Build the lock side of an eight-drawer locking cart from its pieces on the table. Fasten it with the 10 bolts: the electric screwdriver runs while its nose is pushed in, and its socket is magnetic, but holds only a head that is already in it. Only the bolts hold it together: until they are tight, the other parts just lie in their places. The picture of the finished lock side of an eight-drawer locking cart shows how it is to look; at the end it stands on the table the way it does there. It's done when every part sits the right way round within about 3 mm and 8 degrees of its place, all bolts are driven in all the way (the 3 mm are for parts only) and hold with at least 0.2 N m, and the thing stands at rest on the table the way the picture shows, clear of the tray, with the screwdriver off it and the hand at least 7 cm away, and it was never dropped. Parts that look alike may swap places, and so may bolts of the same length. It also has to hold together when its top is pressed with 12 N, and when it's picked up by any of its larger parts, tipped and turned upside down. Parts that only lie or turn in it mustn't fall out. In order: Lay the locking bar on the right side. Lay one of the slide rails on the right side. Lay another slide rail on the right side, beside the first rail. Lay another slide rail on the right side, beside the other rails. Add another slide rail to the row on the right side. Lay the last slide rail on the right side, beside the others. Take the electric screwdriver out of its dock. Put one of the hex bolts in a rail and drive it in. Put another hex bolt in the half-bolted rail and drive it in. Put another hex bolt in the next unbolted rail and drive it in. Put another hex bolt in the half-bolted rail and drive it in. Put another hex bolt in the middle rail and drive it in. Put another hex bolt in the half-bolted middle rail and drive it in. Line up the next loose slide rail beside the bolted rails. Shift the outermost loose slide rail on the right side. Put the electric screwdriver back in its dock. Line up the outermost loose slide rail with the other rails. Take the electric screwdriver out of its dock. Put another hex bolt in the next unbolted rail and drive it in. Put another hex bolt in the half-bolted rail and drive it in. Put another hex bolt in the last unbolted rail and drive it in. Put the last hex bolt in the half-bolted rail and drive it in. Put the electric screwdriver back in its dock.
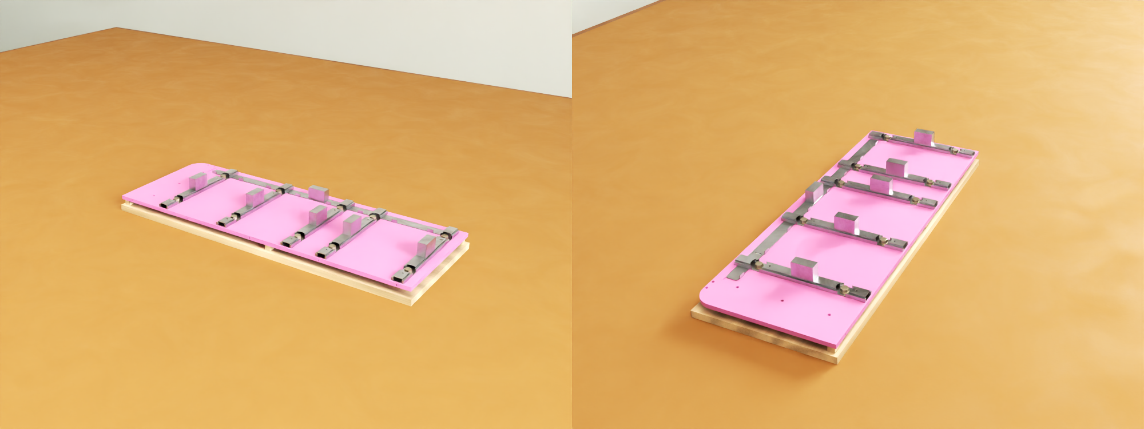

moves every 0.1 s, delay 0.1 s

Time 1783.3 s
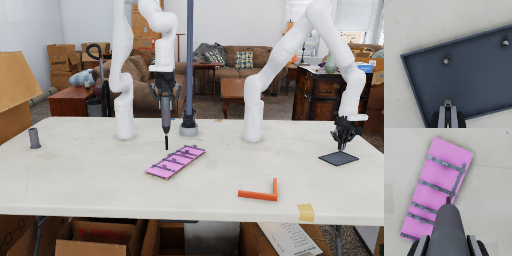C519 R478582555500600501401500512038e434474614 L672636579498600500402498479002e628492588

R522481489500487500500 L465472494501514510500
R525487486500487500500 L455481491500516511500
R524492487500488500500 L450490490499516512500
R519495489500491500500 L448494490499516512500
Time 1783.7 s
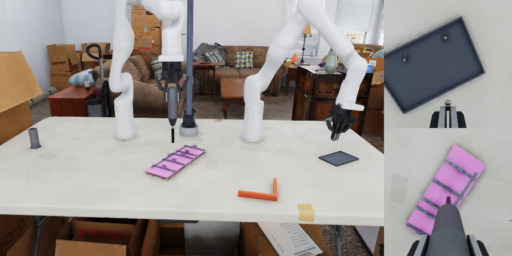C519 R486573551500600501400500493038e438476610 L659624576486599501401486498002e621486593

R512497493499494499500 L448493489498515511500
R506498497 L448493489497515511500e491497499
L450493489497515512500
L450494489496515512500
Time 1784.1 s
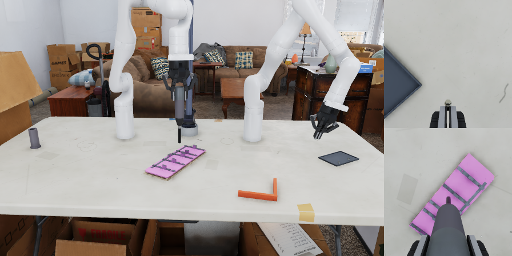C519 R492572548500600501401500484038e441478607 L638621572471596503406471520002e617484594

L451494489495515512500
L449494489495514512500
L448494489495514512500
L448493489494513512500
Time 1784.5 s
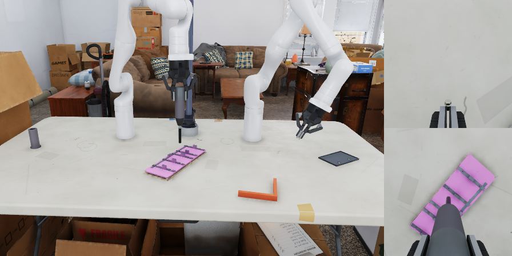C519 R492572548500600500401500484038e441478607 L617618567457590505419459542002e616483594

L451494489493513512500
L451496489493513512500
L450499490492512513500
L450502491492512513500
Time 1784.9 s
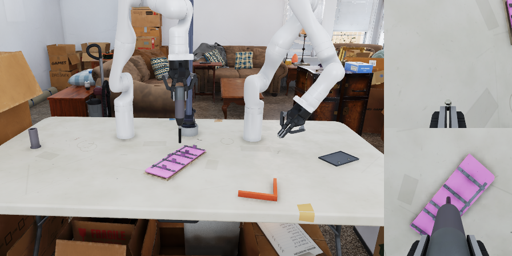C519 R492572548500600500401500484038e441478607 L593616561442581508440451563002e617485590

L451504490491512512500
L450506490491511512500
L450507490490510512500
L452507490490510512500
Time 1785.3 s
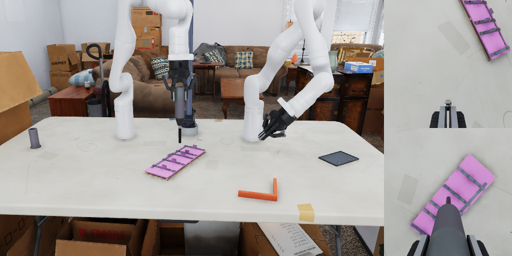C519 R492572548500600500401500484038e441478607 L571618557430571509460451578002e622491582

L453507490489510513500e515525474
L453507489489509513500
L452507489489508512500
L451507488488508512500
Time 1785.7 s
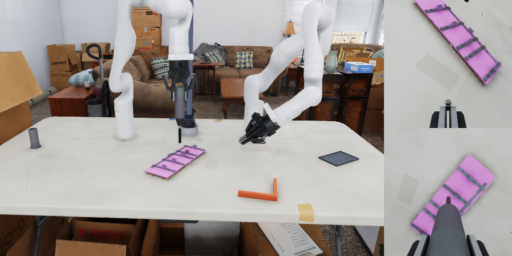C519 R492572548500600500401500484038e441478607 L551621553420559511481458589002e627502571

L451507489488508513500
L451508489488507513500
L451507489487506512500
L450507488487506512500
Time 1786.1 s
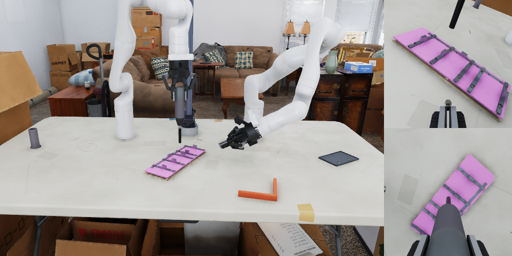C519 R492572548500600500401500484038e441478607 L533623549413547512497470595002e632515561

L451506489487505512500
L451506493487505513500e503558471
L454506496488503511500
L459505500491502509500e504557482
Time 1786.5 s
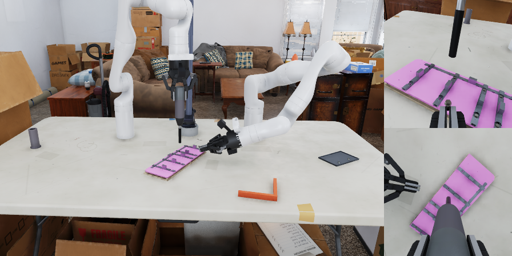C519 R492572548500600500401500484038e441478607 L512625545407534513510489599002e634537548

L467504502493501506500e508552489
L476503502e507540494
L484501501e504526497
hold
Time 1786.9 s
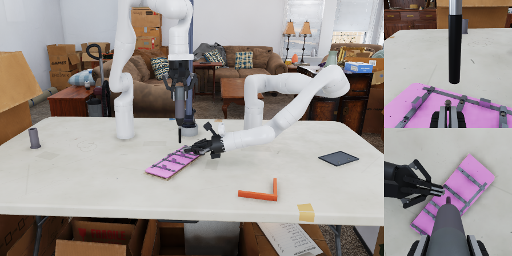C519 R492572548500600500401500484038e441478607 L497627546404526513513501599002e635557542

hold
hold
L500501500
hold
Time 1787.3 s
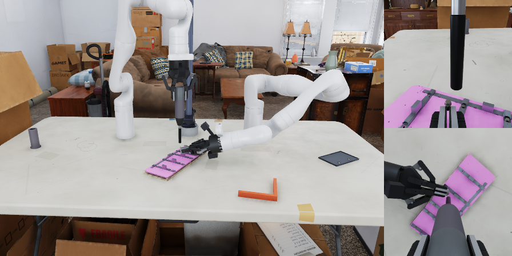C519 R492572548500600500401500484038e441478607 L495627546404526512513501599002e635560542

hold
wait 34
R500499499
R501502497
R502505495
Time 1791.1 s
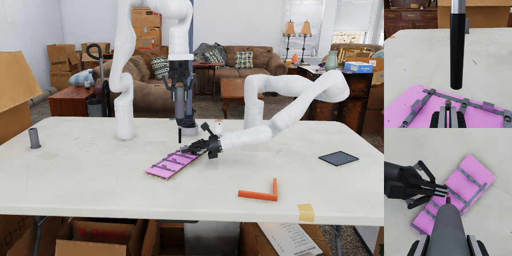C519 R492573547500600500401501484038e441478606 L495627545404526512512501599002e635560542

R501505495
R501503496
R501503498500500500500 L500499500
R501503499
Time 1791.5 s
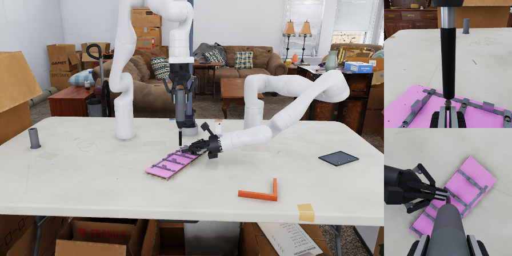C519 R492575546500600501401500484038e442479605 L495627545404526512512500599002e635560542

R500502500
R500500499
hold
R500499500
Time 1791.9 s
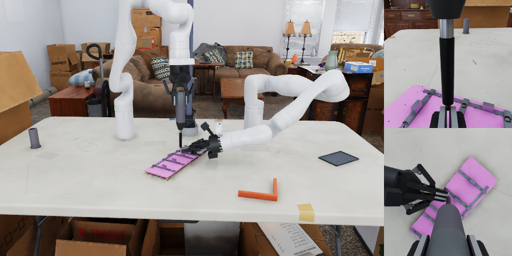C519 R492576546500600501401500484038e443479604 L495627545404527512512501599002e635560542

hold
hold
hold
R500499501
hold
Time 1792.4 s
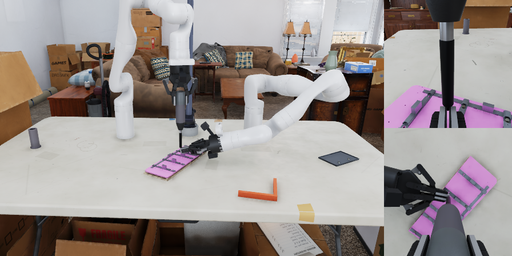C519 R492577546500600501401500484038e443479604 L495627545404526512512501599002e635560542

R500500500
hold
hold
hold
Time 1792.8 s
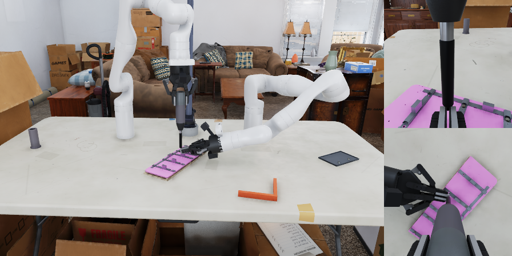C519 R492577546500600501401500484038e443479604 L495627545404527512512501599002e635560542

hold
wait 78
L500500500500500500506
hold
hold
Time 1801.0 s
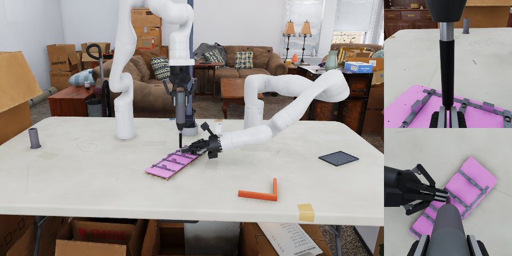C519 R492577546500600501401500484038e443479604 L495627546404527512512501599011e635560542

hold
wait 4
L501500500
L504500499
L507500498500501499500
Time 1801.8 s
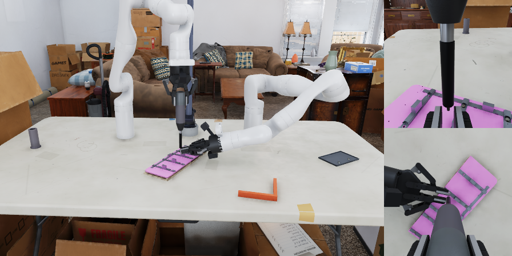C519 R492577546500600501401500484038e443479604 L496627546404527512512500599012e635560542

L510501499499502497500
R500502501 L510501502498504494488
R500510502 L508503508498507490500
R500518503 L504504513497510488500
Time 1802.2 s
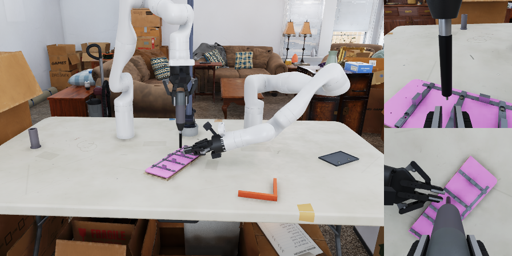C519 R492578546500600501401500484038e443479604 L500627546407533515516501599012e631547542

R500523501 L501507514497511486500
R500523500 L499510511497510487500
R499521500 L499513508497508489500
R499514500 L500516505498506492500
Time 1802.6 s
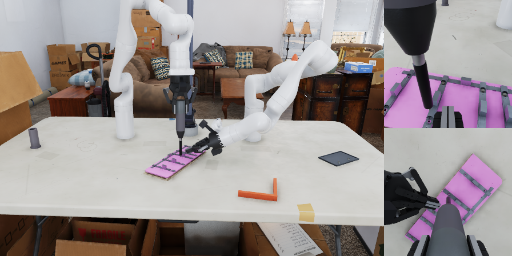C519 R492587546500600501401500484038e444480603 L500630551416548525529501596000e617532542

L500514503
R500500500 L500512500
L500510501
L500508500
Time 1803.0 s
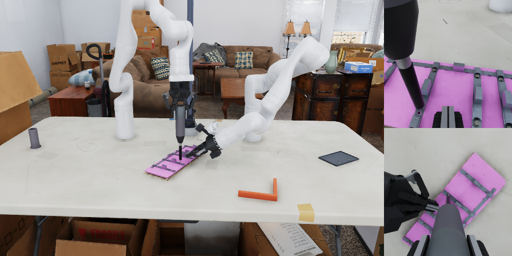C519 R492591546500600501401500484038e445480602 L500636552421554529534500594000e610531540

L500506501
L500504499
L500504500
L500504500
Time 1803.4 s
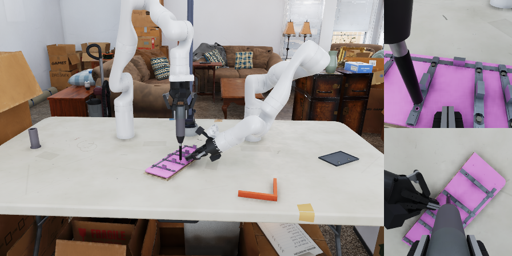C519 R492591547500600501401500484038e445480602 L500639552421554529534500594000e611534538

hold
hold
hold
hold
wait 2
